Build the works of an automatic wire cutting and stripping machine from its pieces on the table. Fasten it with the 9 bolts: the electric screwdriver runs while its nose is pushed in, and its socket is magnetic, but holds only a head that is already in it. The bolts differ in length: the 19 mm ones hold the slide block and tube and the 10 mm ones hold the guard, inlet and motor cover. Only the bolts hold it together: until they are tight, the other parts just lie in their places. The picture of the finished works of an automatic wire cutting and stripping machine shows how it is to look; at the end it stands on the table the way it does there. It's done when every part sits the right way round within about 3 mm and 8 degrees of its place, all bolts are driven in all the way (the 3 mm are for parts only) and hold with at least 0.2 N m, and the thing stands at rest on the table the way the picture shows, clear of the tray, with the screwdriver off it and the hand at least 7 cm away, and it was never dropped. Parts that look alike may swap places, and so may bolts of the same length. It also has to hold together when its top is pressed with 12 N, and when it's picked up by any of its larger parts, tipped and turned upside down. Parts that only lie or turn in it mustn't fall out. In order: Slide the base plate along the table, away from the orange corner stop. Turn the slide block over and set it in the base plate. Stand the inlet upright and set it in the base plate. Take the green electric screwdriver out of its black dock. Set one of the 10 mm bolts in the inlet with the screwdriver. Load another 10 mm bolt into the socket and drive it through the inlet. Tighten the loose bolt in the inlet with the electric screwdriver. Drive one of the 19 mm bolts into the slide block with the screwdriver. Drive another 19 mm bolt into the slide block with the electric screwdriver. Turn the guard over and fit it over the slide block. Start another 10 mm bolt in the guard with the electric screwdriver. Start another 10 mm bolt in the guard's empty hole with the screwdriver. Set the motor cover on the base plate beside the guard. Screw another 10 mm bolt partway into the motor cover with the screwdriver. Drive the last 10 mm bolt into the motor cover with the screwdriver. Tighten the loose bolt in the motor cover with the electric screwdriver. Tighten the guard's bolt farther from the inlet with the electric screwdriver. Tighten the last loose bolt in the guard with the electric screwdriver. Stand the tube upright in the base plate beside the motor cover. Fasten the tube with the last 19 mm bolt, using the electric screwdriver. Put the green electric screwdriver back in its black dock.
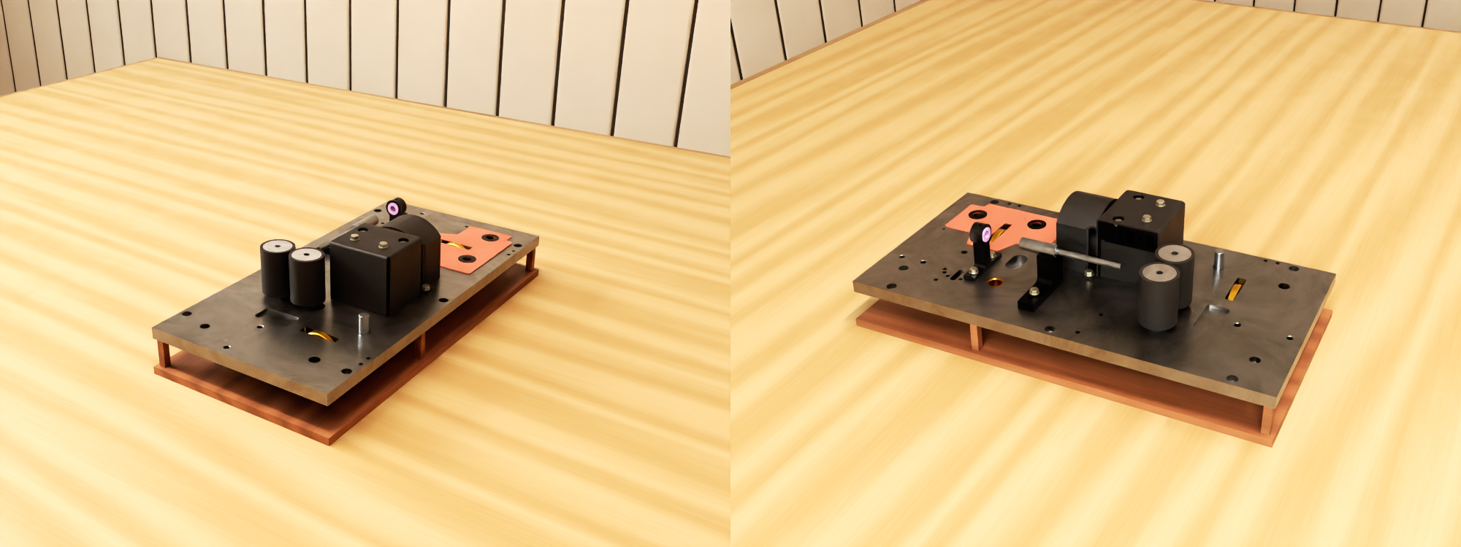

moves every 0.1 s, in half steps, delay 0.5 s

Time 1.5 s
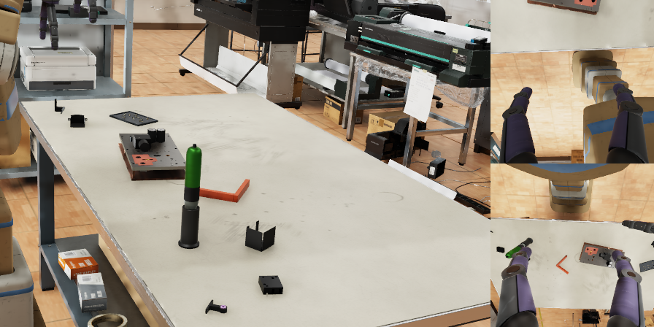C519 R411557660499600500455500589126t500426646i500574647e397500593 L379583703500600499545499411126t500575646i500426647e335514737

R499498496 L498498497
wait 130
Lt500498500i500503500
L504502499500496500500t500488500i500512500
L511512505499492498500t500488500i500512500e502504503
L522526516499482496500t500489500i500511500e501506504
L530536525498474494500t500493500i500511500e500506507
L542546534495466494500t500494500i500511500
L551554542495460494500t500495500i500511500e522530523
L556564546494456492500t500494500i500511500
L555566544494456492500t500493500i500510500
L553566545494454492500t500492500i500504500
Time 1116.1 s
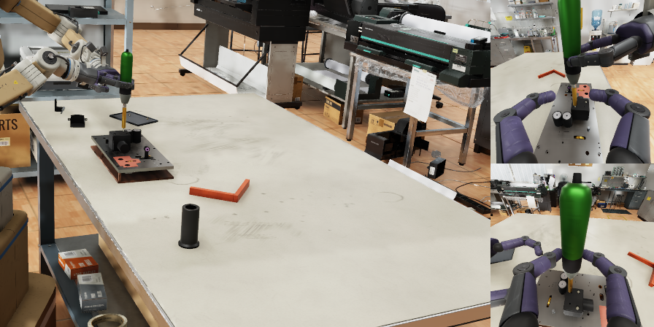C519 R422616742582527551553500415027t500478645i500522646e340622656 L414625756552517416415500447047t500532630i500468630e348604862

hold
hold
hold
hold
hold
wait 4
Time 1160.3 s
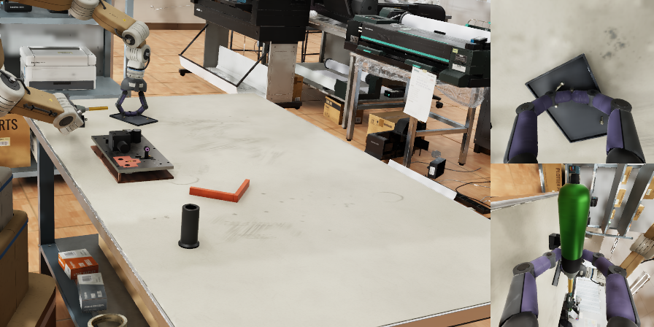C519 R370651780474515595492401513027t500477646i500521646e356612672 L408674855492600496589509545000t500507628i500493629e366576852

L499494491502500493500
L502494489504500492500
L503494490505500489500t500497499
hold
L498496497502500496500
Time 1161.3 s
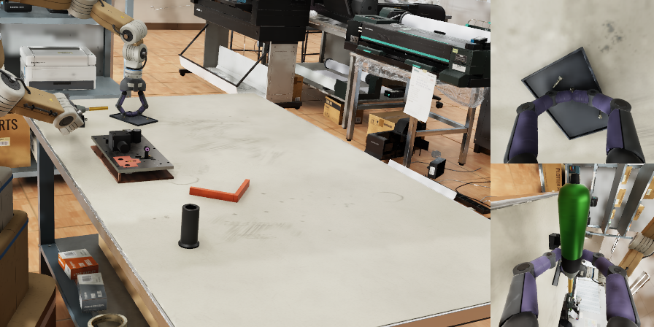C519 R370651780474515595492401513027t500477646i500521646e356612672 L410674853498600499589502545000t500507629i500493630e364576857

L496498498
L496500498
L496504498t500497498
L496504498
L496506498t500499499i500503499
Lt500500501i500501500
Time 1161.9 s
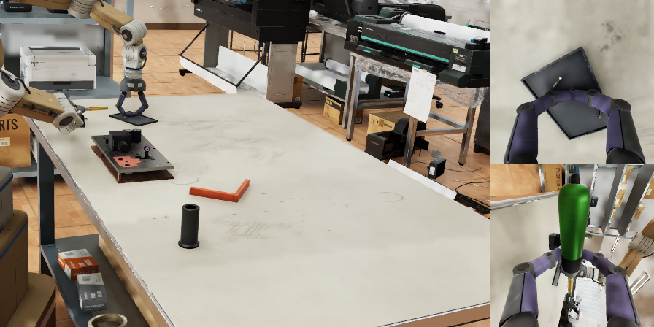C519 R370651780474515595492401513027t500477646i500521646e356612672 L410674853499600499589501545000t500507629i500493630e364576857

Lt500502501i500498501
Lt500503501
hold
L495502496
Li500498502
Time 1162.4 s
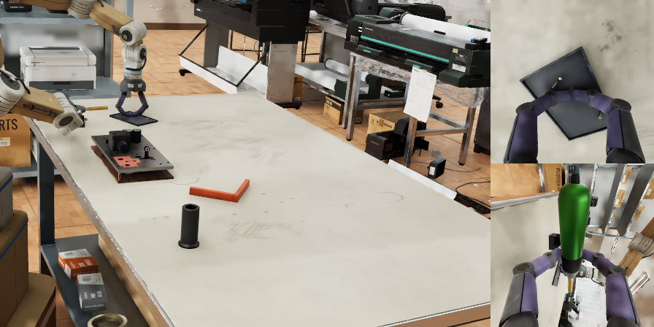C519 R370651780474515595492401513027t500477646i500521646e356612672 L410674853499600499589501545000t500507628i500493629e364576856

L494502499t500503503i500497503
Lt500498503i500502503
hold
Lt500502502i500498502
Lt500501500i500501499
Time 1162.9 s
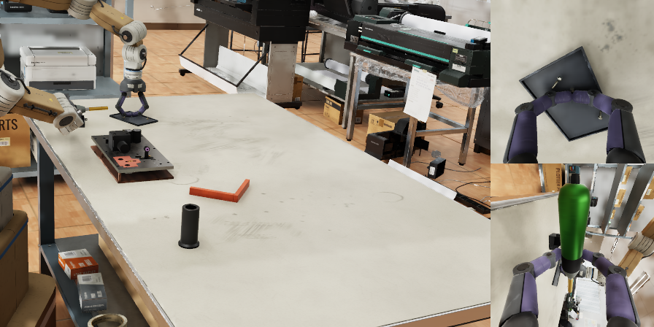C519 R370651780474515595492401513027t500477646i500521646e356612672 L410674853499600500589501545000t500508627i500493628e364576856

L494504499t500499499i500504497
hold
hold
L494504499i500504499
hold
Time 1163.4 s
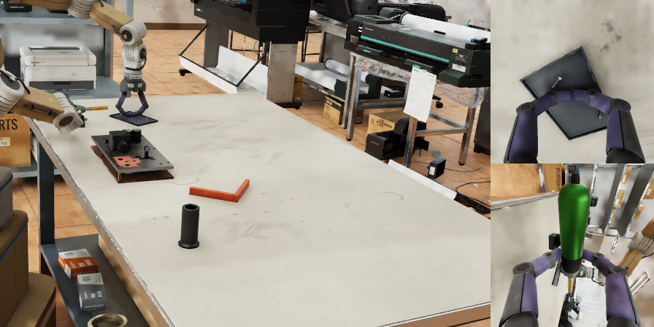C519 R370651780474515595492401513027t500477646i500521646e356612672 L410674853499600499589501545000t500507629i500493630e364576857

hold
hold
hold
hold
hold
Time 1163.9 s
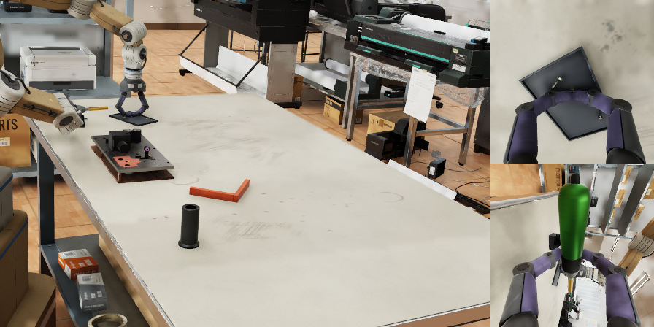C519 R370651780474515595492401513027t500477646i500521646e356612672 L410674853499600499589501545000t500507628i500493628e364576856

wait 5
Le498528497
L494502499
L493500500
L494496499
L494490499
L494488499t500498499
Lt500497499i500504498
hold
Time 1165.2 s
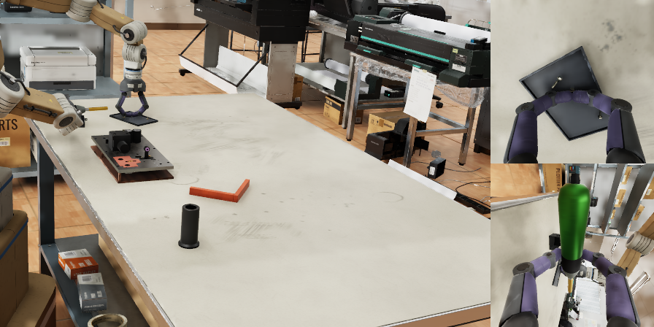C519 R370651780474515595492401513027t500477646i500521646e356613671 L410674853499600499589501545000t500507628i500493629e363579857

hold
Li500505498
hold
Li500505497
Lt500497498
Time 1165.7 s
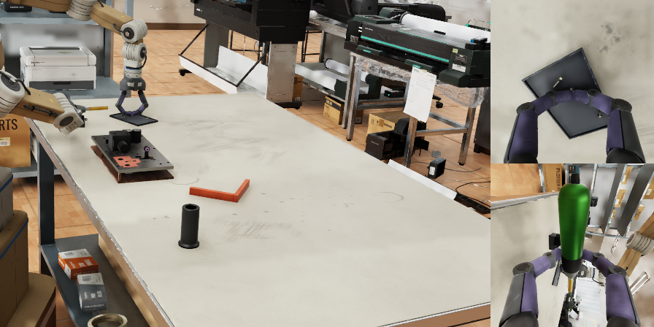C519 R370651780474515595492401513027t500477646i500521646e356613671 L410673853499600499589501545000t500507629i500494629e363578858

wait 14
L496494498
L495490496
L495482496500498500500
L494472492500494500500
L492458486500486500500
L490440475500474500500e497466512
L487428462500462500500e498454511
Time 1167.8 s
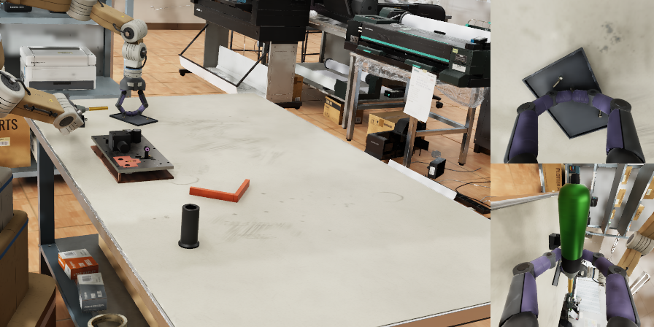C519 R370651780474515595492401513027t500477646i500521646e356613671 L409673853499600499589502545000t500507629i500494630e363578858

Re503492508 L484424447500450500500e503446500
L483422433500442500500e507442490
Re503490510 L483430423500438500500e512444479
L479446417501438502500e516454471
Re504508499 L474456410500434503500e518456464
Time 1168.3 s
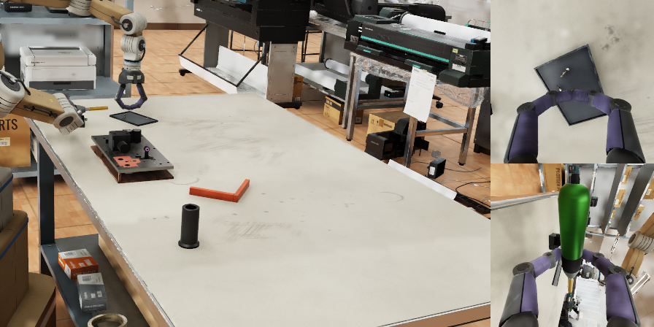C519 R370651780474515595492401513027t500477646i500521646e356613671 L409665851499600499584501554000t500507629i500494630e361573861

L475462404500434503500e521456455
L481478403500434500500e526462441
L487500408500432500500
L499510417500430500500e527510436
L507522428498432501500
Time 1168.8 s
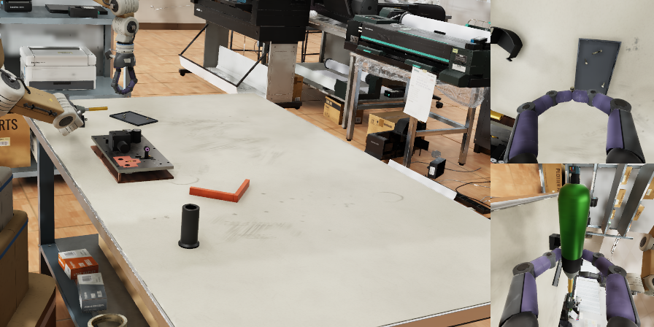C519 R370652780474515595492401513027t500477646i500521646e356613671 L405648834501600500548500588000t500507629i500494630e362559860

L512530442500438500500
L514528458500450500500
L511524475500464500500
L509514489499478498500
L505506496499490498500
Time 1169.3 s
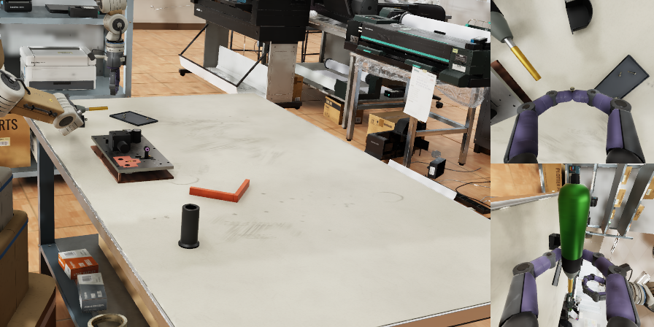C519 R370651780474515595492401513027t500477646i500521646e356613672 L402645811500600501491499600000t500507629i500494630e368554847

hold
hold
L496496501
hold
hold
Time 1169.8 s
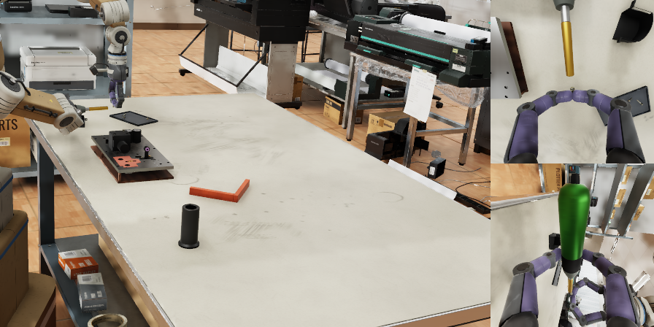C519 R370651780474515595492401513027t500477646i500521646e356613671 L405652801499600501452498588000t500507629i500494630e372560837

hold
hold
hold
Li500504498
hold
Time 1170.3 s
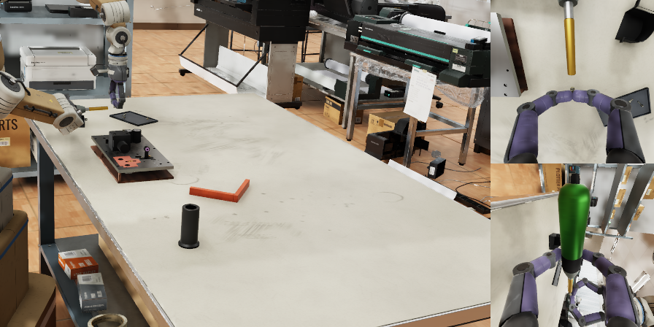C519 R370651780474515595492401513027t500477646i500521646e356613671 L406652801500600501451499587000t500507629i500494630e372561837

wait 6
Ri500462481
hold
hold
Rt500529486i500462480
hold
hold
hold
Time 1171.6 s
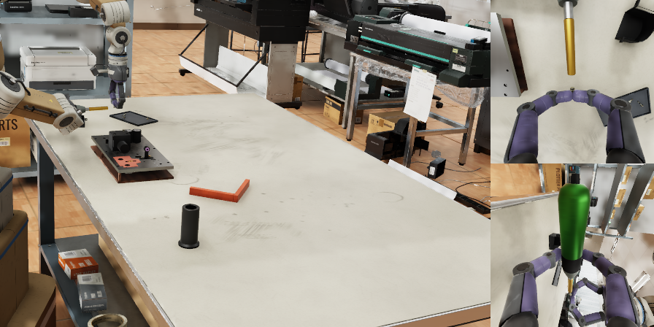C519 R370651780474515595492401513027t500477646i500521646e356613671 L406652801500600501451499587000t500507629i500494630e372561837

hold
hold
hold
hold
hold
hold
hold
hold
Lt500496498
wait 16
L496498498
L492498496
L490500493
L486500491
L483498490e501496494
Re504498505 L485498493
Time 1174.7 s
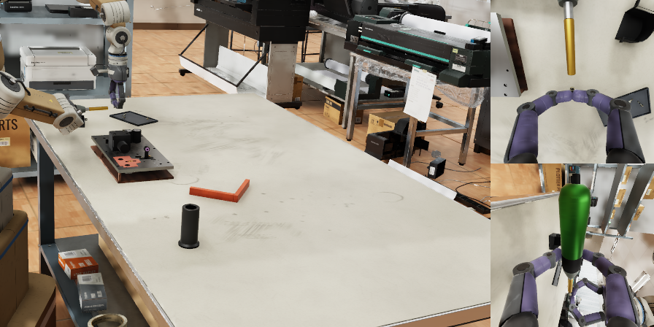C519 R370651780474515595492401513027t500478645i500521646e356613671 L406652801500600501451499587000t500507629i500494630e372561837

L486498495e501490494
Re504504502 L488500497
L492494496
hold
hold
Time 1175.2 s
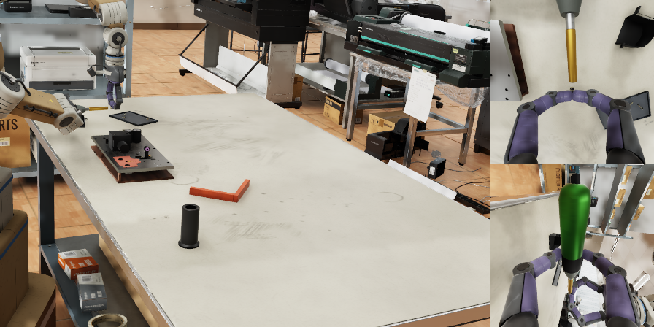C519 R370651780474515595492401513027t500478645i500521646e356613671 L403653800499600501451499587000t500507629i500494630e372561837

Lt500497497
hold
hold
hold
hold
